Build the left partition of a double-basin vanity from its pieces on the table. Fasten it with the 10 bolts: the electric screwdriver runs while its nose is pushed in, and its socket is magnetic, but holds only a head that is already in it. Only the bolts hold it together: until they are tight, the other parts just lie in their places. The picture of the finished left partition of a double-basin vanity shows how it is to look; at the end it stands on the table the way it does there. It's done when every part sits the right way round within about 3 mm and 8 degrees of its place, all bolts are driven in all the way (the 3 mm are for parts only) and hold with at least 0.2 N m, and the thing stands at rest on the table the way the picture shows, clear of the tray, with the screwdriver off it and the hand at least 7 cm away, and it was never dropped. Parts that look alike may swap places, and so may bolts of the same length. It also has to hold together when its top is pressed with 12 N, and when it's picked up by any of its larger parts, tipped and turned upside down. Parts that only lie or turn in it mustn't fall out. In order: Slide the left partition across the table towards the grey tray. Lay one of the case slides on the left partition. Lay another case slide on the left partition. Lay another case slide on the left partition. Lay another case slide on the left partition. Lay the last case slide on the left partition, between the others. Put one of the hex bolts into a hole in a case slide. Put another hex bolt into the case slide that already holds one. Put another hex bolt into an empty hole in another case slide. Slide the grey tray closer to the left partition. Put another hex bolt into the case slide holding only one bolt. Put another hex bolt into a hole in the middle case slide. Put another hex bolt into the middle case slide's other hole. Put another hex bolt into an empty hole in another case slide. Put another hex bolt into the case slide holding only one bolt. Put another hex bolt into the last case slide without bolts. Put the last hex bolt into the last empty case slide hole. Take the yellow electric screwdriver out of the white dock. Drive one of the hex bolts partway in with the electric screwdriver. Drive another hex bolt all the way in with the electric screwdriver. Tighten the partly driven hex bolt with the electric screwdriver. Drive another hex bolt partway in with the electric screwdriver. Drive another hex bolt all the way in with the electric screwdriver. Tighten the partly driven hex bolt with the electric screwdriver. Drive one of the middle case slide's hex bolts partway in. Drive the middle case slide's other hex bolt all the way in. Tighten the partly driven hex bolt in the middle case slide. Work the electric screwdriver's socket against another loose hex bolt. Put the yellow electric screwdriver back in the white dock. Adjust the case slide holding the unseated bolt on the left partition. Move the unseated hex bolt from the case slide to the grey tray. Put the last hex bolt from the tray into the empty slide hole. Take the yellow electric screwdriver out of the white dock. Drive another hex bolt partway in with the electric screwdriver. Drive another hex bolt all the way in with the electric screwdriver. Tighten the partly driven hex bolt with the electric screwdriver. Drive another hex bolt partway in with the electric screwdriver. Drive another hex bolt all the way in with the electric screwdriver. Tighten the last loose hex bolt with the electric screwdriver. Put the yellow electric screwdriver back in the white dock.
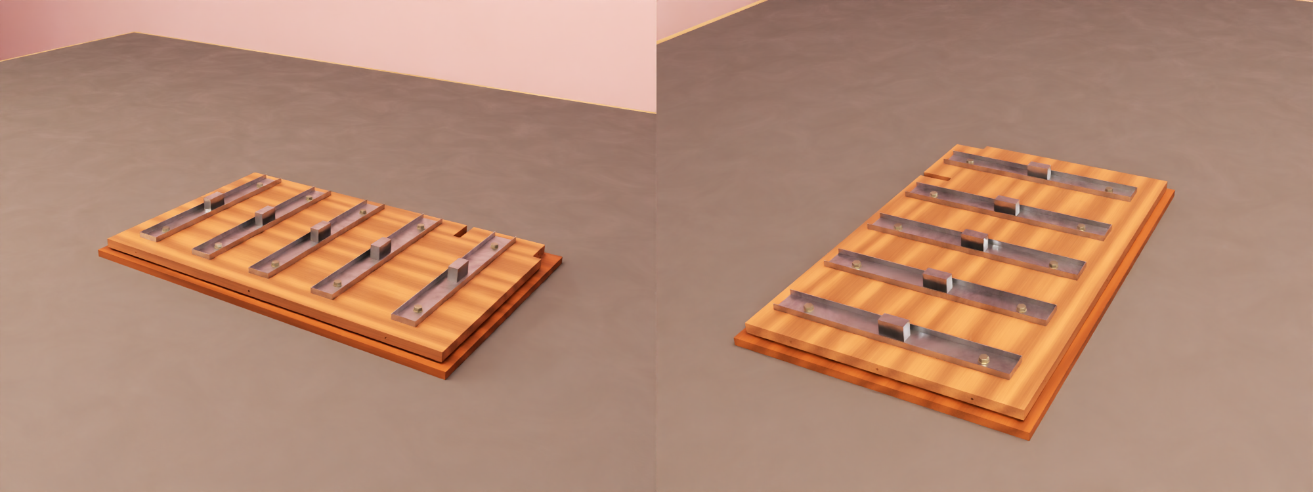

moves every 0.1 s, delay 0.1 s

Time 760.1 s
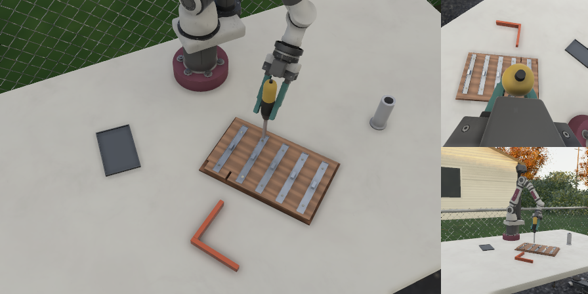C556 R527730430470579447413500549033

R493504504
R493504504
R495504503
R497505502
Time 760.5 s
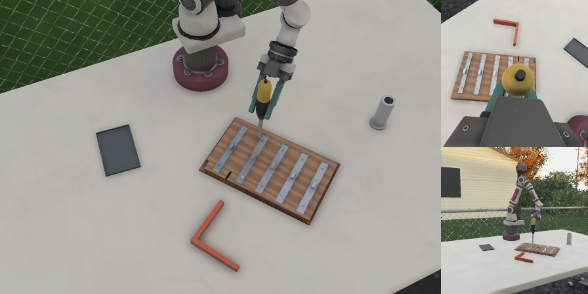C556 R524732431470579447413500549033

R499504501
R501502500
R501501500
R501500500
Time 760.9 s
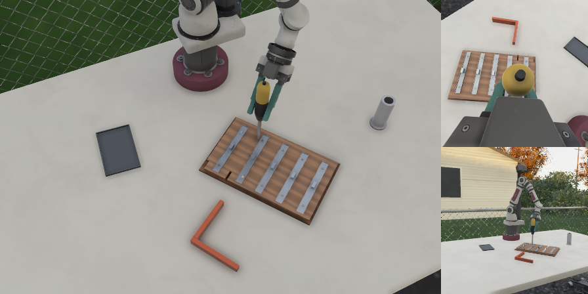C556 R524734431469579447413500549033

R502499499
hold
R501500499
R501500500
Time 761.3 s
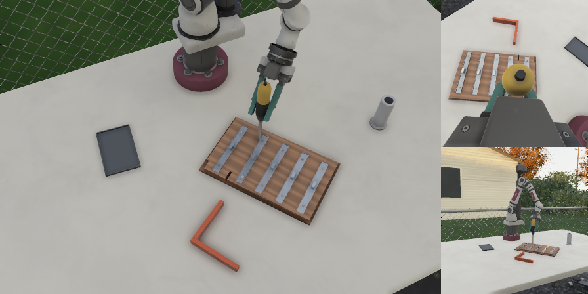C556 R524734431470579447413500549033

R501499500
R501499500
R501499499
hold
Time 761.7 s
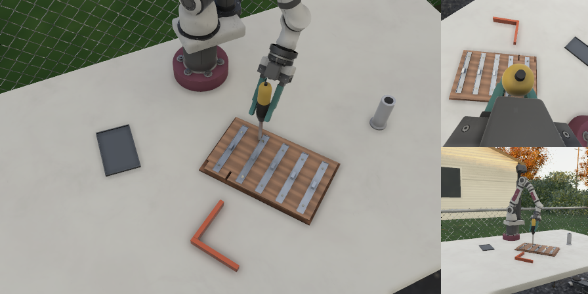C556 R525734431469579447413500549033

hold
hold
R500499501
hold
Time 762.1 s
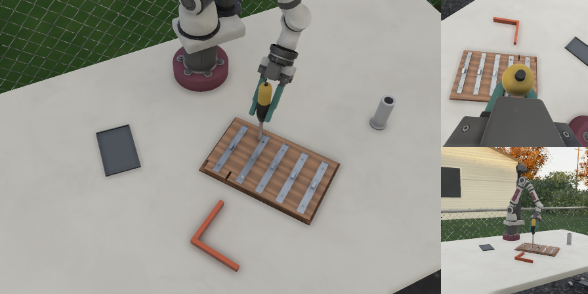C556 R525734431470579447413500549033

R499498501
R499496501
R500494500
R503493498
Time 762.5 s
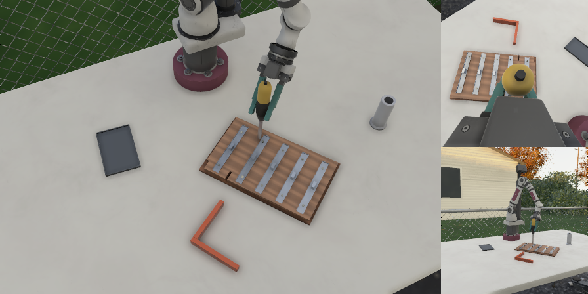C556 R525732431470579447413500549033

R506493497
R507493496
R506495496
R504497495
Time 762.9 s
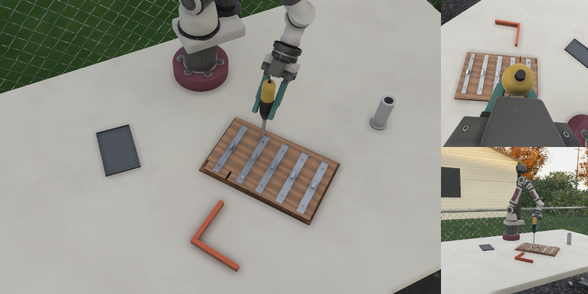C556 R527730430469579447413499549033

R502498496
hold
hold
hold
hold
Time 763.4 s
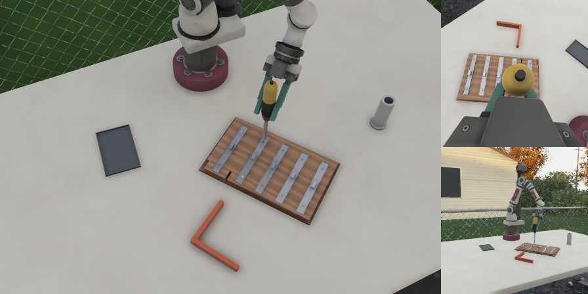C556 R528730428470579447413500549033

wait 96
R499501500
R499504500
R499506501
R500505501
R500504500
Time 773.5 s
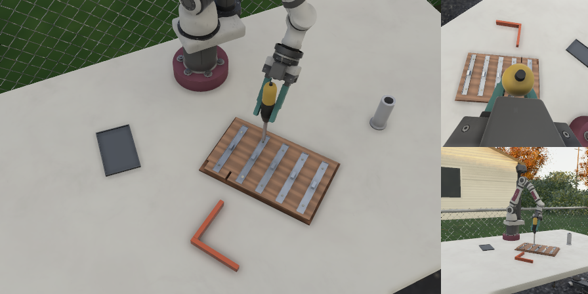C556 R527731428469579447413500549033

R500502500
R500501500
R500501500
R499500499
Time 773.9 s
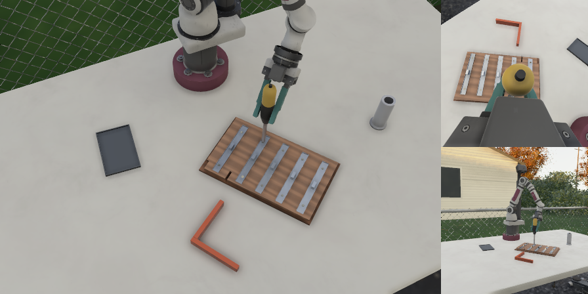C556 R527733428470579447413500549033

hold
R500499499
R501499498
R500500496502500498500
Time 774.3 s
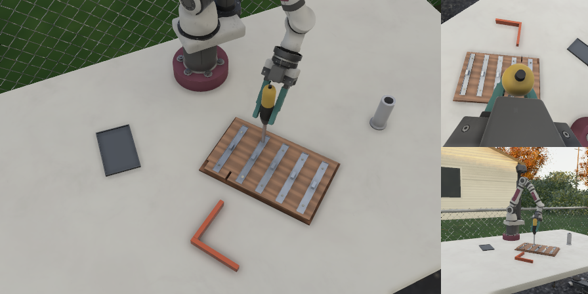C556 R527733428470579447413500549033

R497501494506500496500
R495501492507500496500
R496502491507500495500
R496502492508500495500
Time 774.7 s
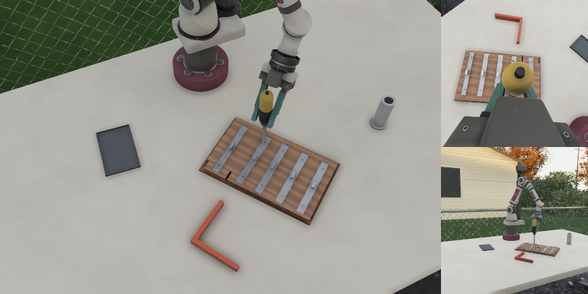C556 R526734425474585454413500549033

R495502492508500496500
R496502492507500496500
R496503493507500495500
R496503493507500495500
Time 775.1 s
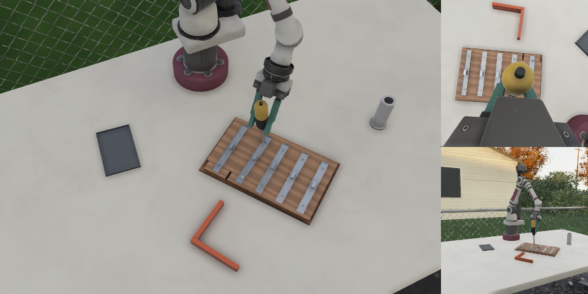C556 R524736421480591465413500549033

R496503493508500496500
R496504493508500496500
R496504493507500495500
R496504493506500496500
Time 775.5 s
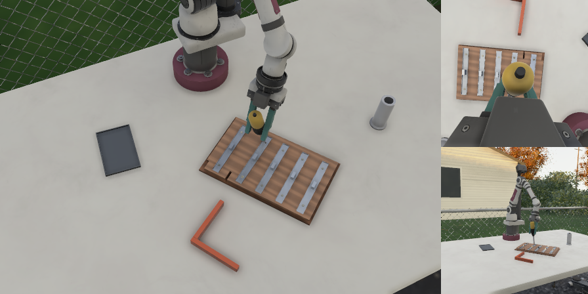C556 R522737419485596475413499549033

R497503494506500496500
R497503496506500497500
R498503497504500498500
R499502498502500498500
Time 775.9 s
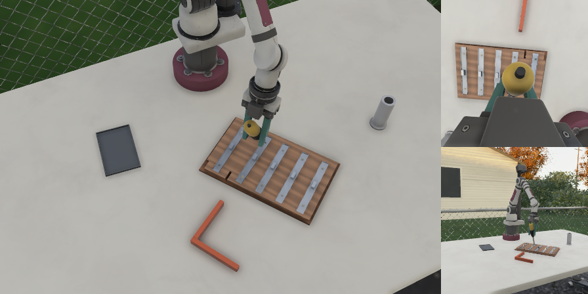C556 R521740416491599486413499549033

hold
R500499501
R500499501
hold
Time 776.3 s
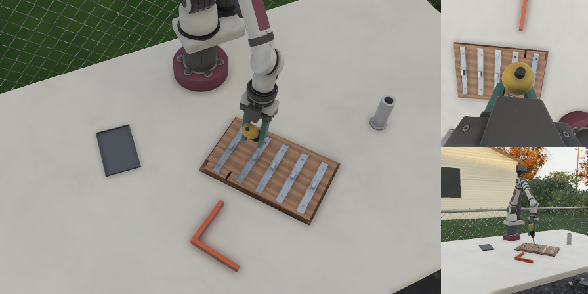C556 R521740416493599487413500549033

hold
hold
hold
hold
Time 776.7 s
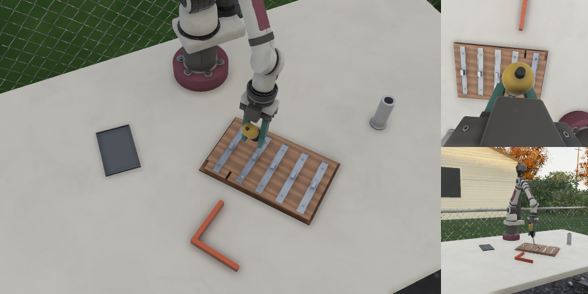C556 R520740416493599487413500549033

hold
hold
hold
hold
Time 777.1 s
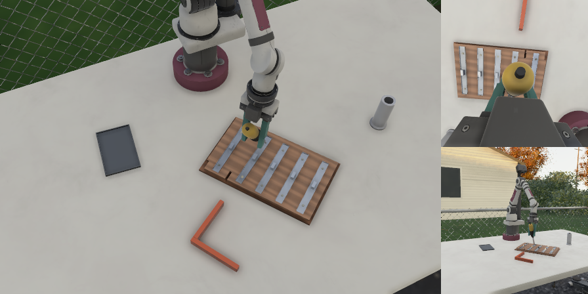C556 R520740416493599487413500549033

hold
hold
hold
hold
